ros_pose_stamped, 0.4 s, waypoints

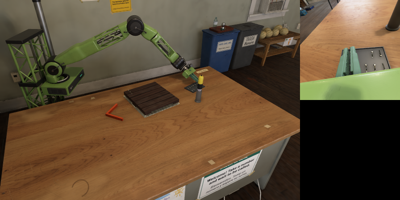R 1185 90 53, 73 -52 -44, -58 -82 0, 6. Base. Camera 927 -1421 876, -8 83 -56, 100 9 -1
pose: {position: {x: 1.1850, y: 0.0905, z: 0.0525}, orientation: {x: 0.809, y: -0.259, z: 0.504, w: 0.159}}
gripper: {position: 0.0056}
base: {forward: 0.0000, left: 0.0000, turn_left: 0.000}

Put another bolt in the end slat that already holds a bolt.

pose: {position: {x: 1.0392, y: 0.0175, z: 0.0671}, orientation: {x: 0.881, y: -0.324, z: 0.327, w: 0.112}}
gripper: {position: 0.0069}
base: {forward: 0.0000, left: 0.0001, turn_left: 0.000}
